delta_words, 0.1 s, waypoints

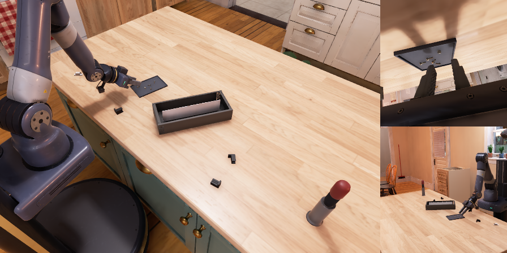R -244 707 925, 56 64 53, -68 0 73, 30. Base. Camera 748, 0 74 68, 100 0 0

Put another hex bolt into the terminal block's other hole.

R down 4 cw 1 close 18 B500501500
